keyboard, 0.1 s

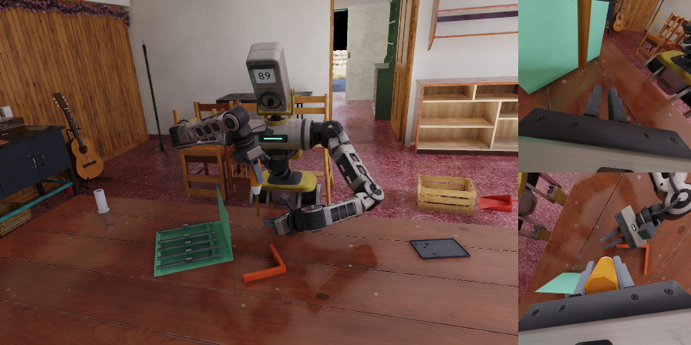R -33 403 975, 23 97 12, 48 0 -88, 33. L 0 578 991, -64 39 67, 72 0 69, 14. Base. Camera 1417, -2 37 93, 100 6 0

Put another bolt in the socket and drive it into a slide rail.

R> a9 r1 s21 e2 x10 L> d14 f1 s5 k5 q2 l6 z3
